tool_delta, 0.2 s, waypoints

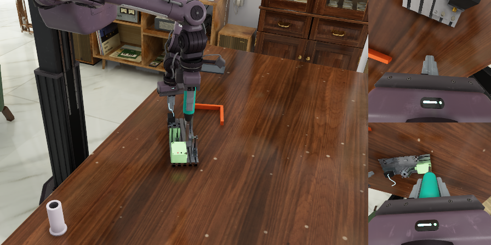R 42 614 1063, 0 100 -1, 9 -1 -100, 36. L -20 847 1422, 0 100 0, -95 0 -32, 0. Base. Camera 873, 2 54 84, 100 -4 0

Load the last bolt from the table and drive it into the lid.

R500500499500500500490 L492500493500500500509 B500500500
